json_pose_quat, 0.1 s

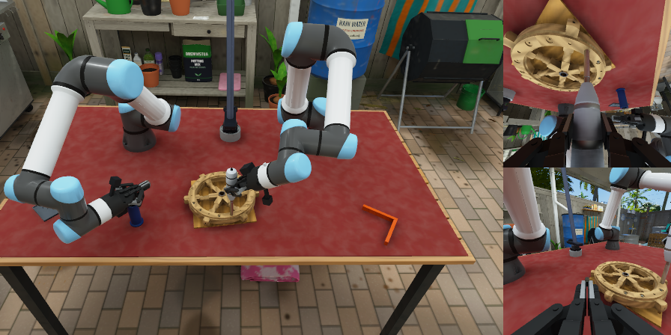R 508 -291 148, -77 63 -9, 63 78 0, 2. L 546 21 192, -40 -65 -65, 85 -53 0, 37. Camera 1388 25 1001, -76 5 -65, 3 100 4
{"right": {"position": [0.508, -0.291, 0.148], "rotation": [0.634, -0.246, -0.698, -0.225], "gripper": 0.002}, "left": {"position": [0.546, 0.021, 0.192], "rotation": [0.206, 0.794, 0.440, -0.367], "gripper": 0.037}}

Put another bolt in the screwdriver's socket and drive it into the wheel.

{"right": {"gripper": 0.000}, "left": {"position": [0.546, 0.021, 0.200], "gripper": 0.027}}
